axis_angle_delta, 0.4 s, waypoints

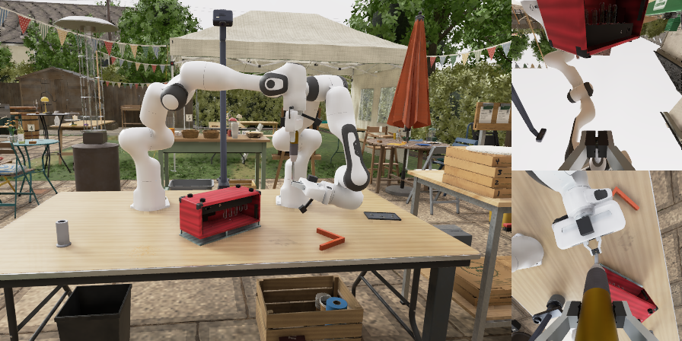R 407 258 1138, 0 2 -100, 91 -40 -1, 34. L 406 269 953, -8 -96 27, 100 -8 0, 2. Camera 1767 -81 1281, -97 14 -19, 13 99 2

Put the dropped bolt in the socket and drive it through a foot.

right position: 0.0 0.0 -0.8; gripper: 2.4
left position: 0.0 0.0 0.0; gripper: 0.5
